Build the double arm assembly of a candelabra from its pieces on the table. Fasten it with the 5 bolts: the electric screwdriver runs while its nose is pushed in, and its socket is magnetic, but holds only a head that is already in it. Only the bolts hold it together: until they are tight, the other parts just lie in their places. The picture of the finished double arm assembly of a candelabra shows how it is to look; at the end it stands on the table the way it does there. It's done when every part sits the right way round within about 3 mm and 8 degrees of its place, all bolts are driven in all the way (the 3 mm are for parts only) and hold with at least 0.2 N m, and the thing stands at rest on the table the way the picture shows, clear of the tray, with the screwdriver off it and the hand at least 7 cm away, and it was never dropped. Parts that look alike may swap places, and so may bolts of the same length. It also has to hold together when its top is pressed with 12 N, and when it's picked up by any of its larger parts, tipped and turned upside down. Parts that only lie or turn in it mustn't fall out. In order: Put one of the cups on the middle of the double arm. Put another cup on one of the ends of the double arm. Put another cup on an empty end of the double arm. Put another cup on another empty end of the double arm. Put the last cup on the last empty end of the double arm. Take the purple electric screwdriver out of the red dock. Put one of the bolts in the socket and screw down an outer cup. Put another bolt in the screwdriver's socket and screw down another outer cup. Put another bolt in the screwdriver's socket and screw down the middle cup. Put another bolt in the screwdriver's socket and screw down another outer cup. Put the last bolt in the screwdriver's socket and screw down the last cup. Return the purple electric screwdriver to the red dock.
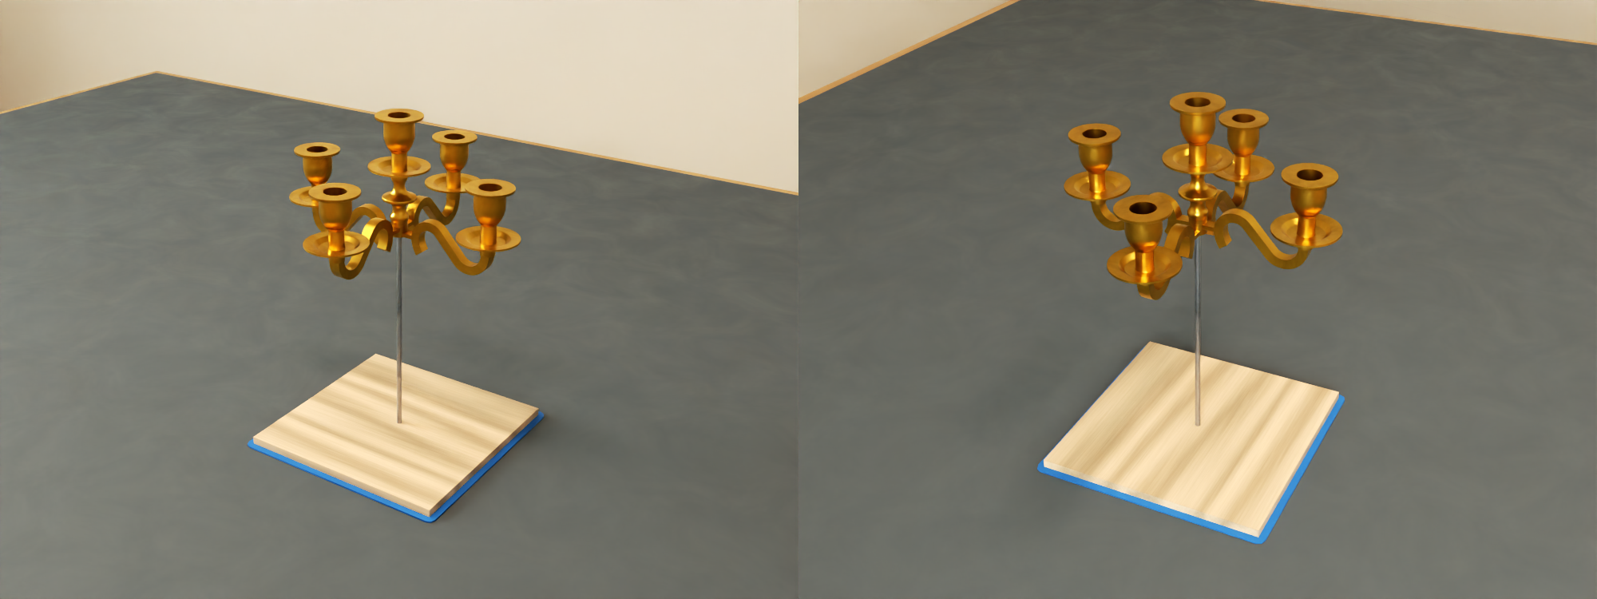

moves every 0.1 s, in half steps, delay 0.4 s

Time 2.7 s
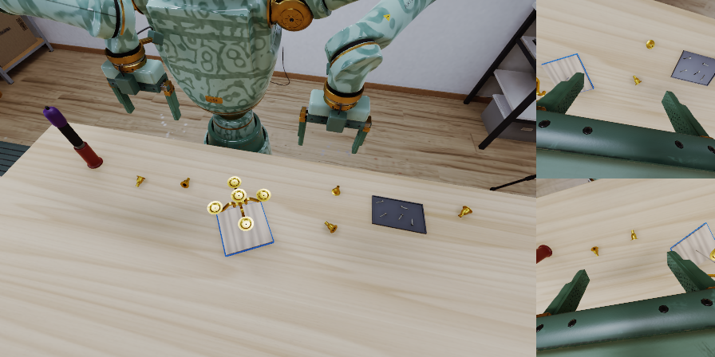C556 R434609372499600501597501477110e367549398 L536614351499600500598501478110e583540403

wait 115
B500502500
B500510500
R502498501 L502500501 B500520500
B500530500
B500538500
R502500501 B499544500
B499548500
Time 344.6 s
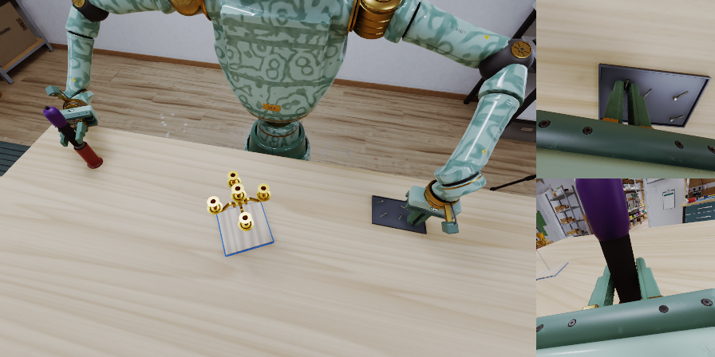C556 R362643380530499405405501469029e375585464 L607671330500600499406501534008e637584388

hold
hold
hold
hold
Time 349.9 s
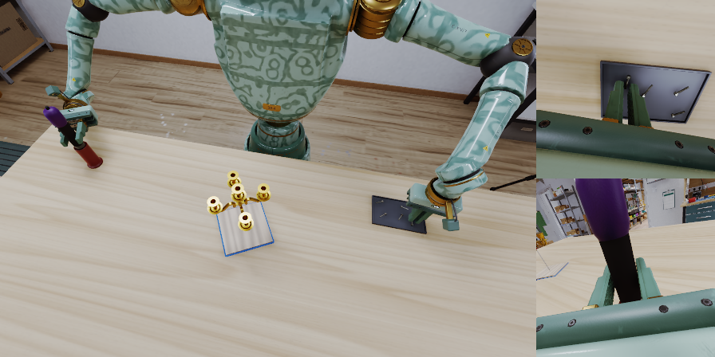C556 R362643380531499405405501469029e375585464 L607671330501600499407501536008e638584388

hold
L500502500
L500502500
L500504500
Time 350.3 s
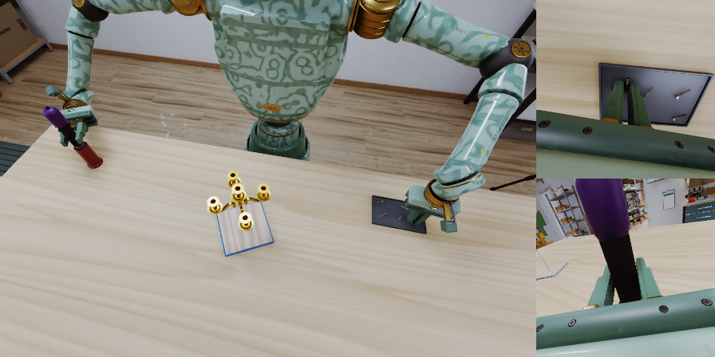C556 R362643380531499405405501469029e375585464 L607672330501600499407501536008e637584388

hold
L500500500
hold
hold
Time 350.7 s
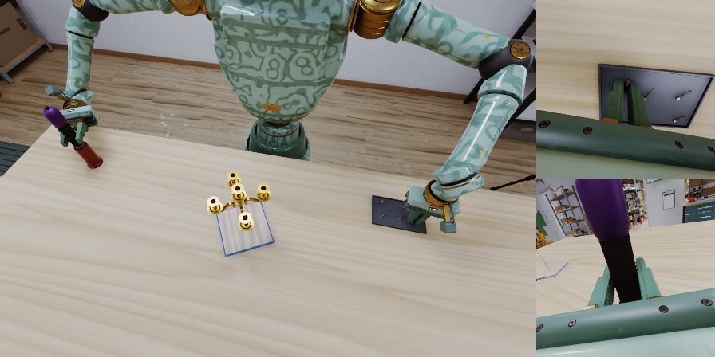C556 R362643380530499405405501469029e375585464 L607673330501600499407501536008e637585388

hold
hold
L500500500500500500503
L500500500500500500503
L500500500500500500496
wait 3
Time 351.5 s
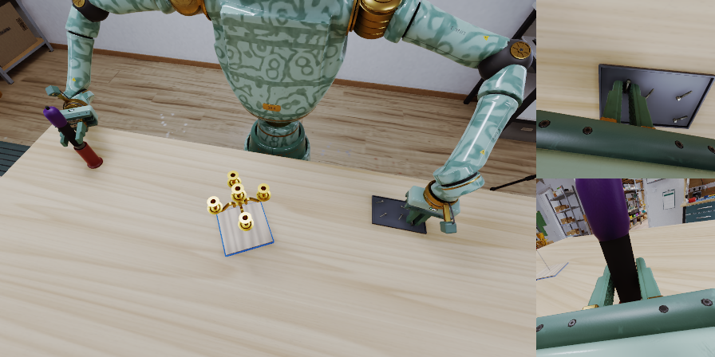C556 R362643380530499405405501469029e375585464 L607673330501600499407501536011e637585388

hold
L498500499
L496500494
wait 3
L500500500500500500497
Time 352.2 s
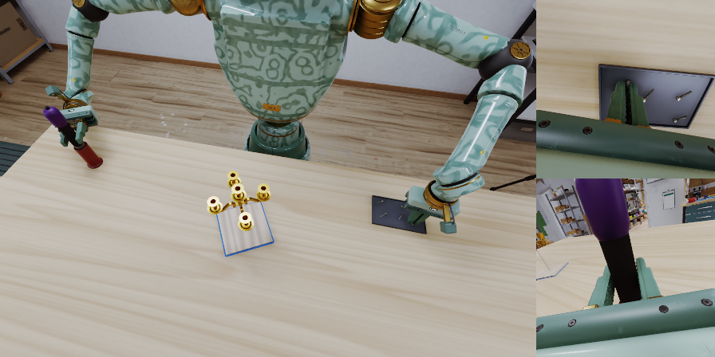C556 R362643380530499405405501469029e375585464 L607673330501600499407501536004e637585387

hold
hold
hold
hold
L500500500498500499504
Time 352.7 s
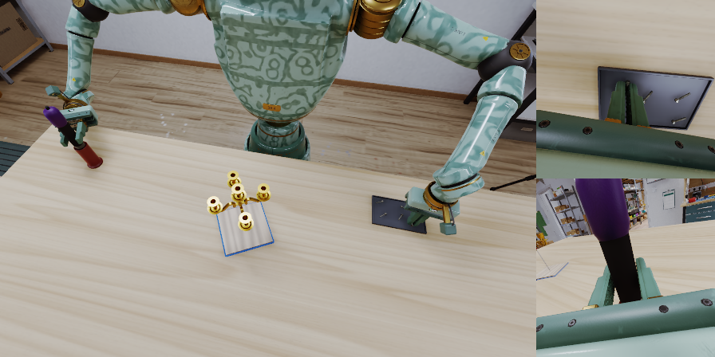C556 R362643380531499405405501469029e375585464 L607673329501600499407501536002e637585387

hold
L500500500500500500500
hold
hold
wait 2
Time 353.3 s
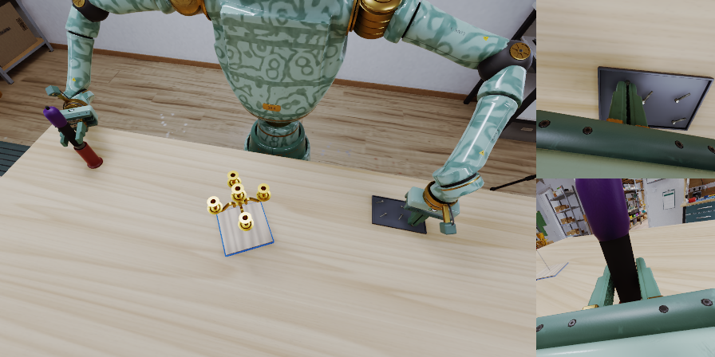C556 R362643380530499405405501469029e375585464 L607673329501600498407501536002e637585387

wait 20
R500492500 L497494501
R500478500 L496480500
R498450499 L478464500494502504500
R496422500 L451450497487504512500
R497404501 L425444493477506519500
R500396500 L408444493469508524500
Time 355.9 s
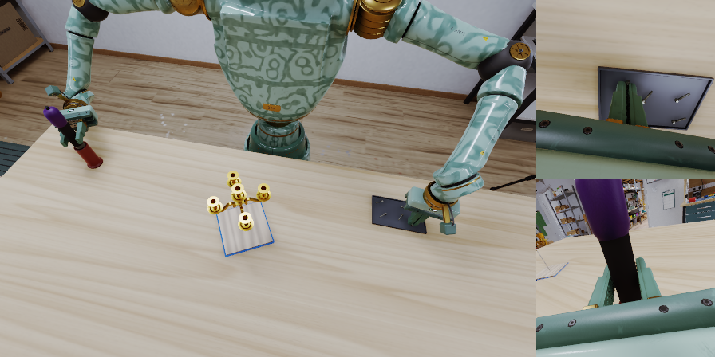C556 R362643380530499405405501470029e375585464 L607673329501600499407501536002e637585387

R516398493 L400448491461510527500
R538406485501498498500 L399454489457510530500
R559422477501496498500 L399456487454510533500
R576434466 L398454491449510535500
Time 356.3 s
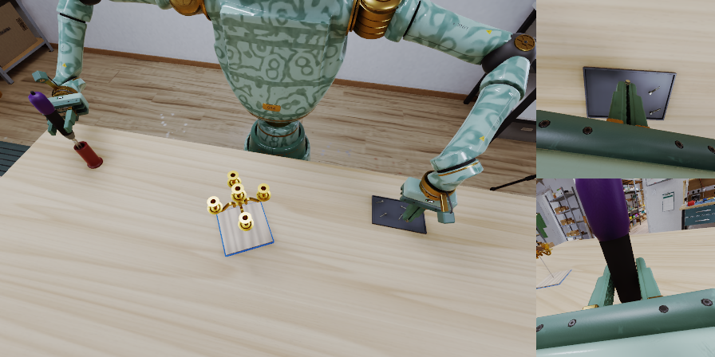C556 R361628380530499405405501470029e375573467 L597663328494599489408498538002e639582390

R584450463501496498500 L398452491446510532500
R586460459501494498500 L393452491446510532500
R589468456501494498500 L391450492446510532500
R587474456501494498500 L395448492449510531500
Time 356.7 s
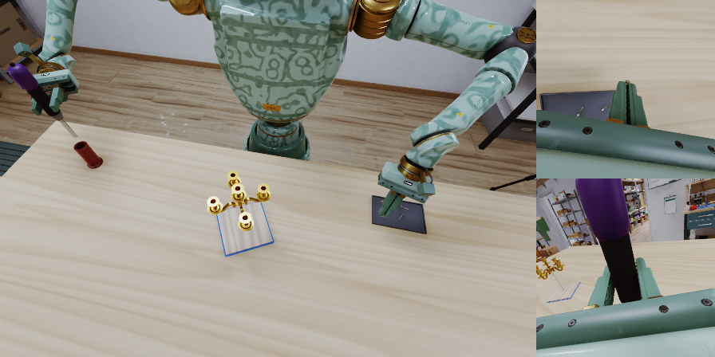C556 R369609377531500405405502469029e378557472 L575652325473588461411493546002e641581394

R591476457502496496500 L397446493449508529500e468560467
R595476459502496496500 L396444490450504527500
R596476461502494496500 L397446488456504523500
R598478460 L402452490464502520500
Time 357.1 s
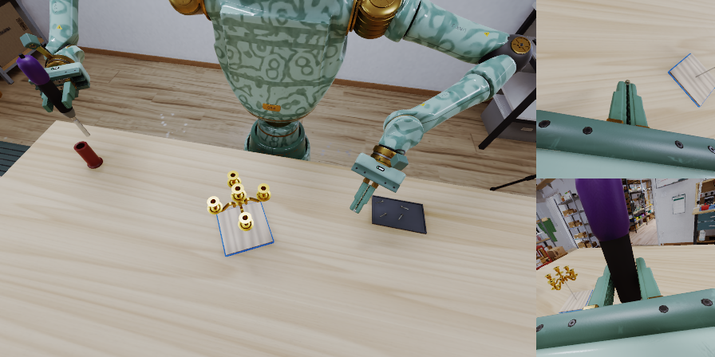C556 R389599367534500406406504466029e379553473 L550641323450554432417494556002e638589391

R594482461501496498500 L422466490475500514500
R583484465502494496500 L453484489486500507500
R573486469 L475494488492500503500
R568486472501496498500 L487498490
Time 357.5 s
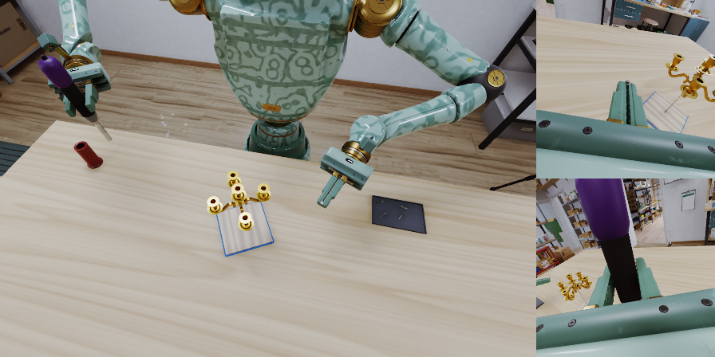C556 R409595358537501407407506463029e377560470 L529629321441520422420499560002e627604382

R560488475501496498500
R557488476501496498500 L500500500
R563490472501496498500
R582488464502496496500
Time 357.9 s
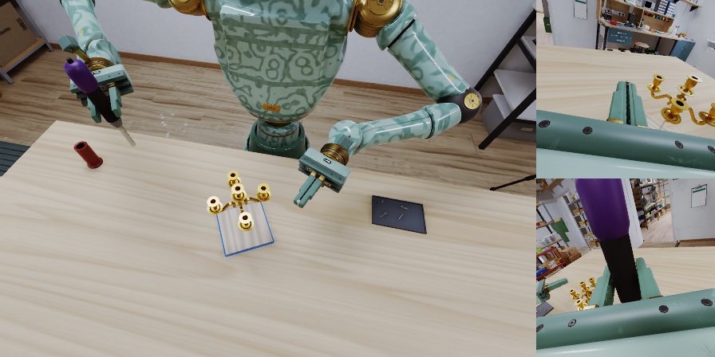C556 R424592351540501408408508461029e375571465 L519626319440509421420501560002e622609379

R597488458503494497500e510540396
R602492455503494499500
R600496457503494499500
R597496458503496497500
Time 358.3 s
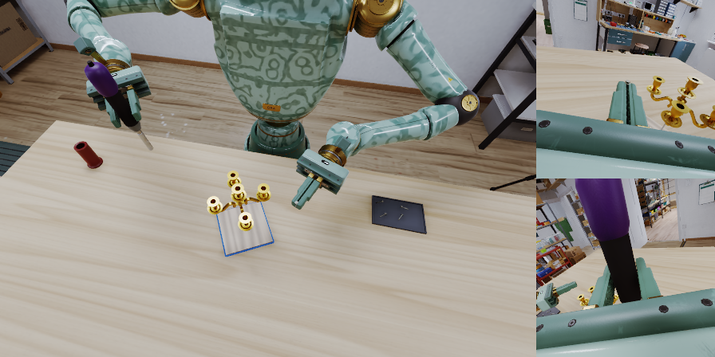C556 R439590345542502409410510458029e375587450 L519626318440509420420501560002e621610379

R597494458503496497500
R596492459502496496500
R598490460502496496500
R599490458501496498500
